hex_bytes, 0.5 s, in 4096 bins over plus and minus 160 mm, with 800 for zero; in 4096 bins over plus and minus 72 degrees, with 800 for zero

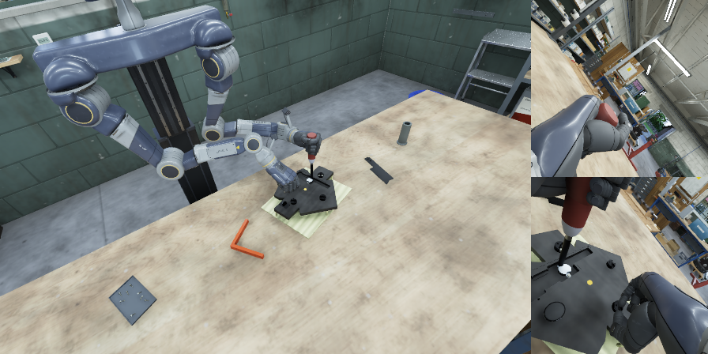R -1 726 693, 0 100 1, 87 0 -49, 0, tips 18 35 106, 18 59 108, 7 43 74, -10 40 66, -22 39 60. L 97 571 734, -8 -12 -99, -99 9 7, 0, tips 36 -63 102, 20 -34 73, 6 -33 72, -9 -30 66, -21 -29 65. Base. Camera 829, -8 68 73, 99 12 0

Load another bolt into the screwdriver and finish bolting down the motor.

800800800800800800FE980080080080080080080080080080080080080080080080380E80F800800800FE9800800800800800800800800800800800800800800800800800800
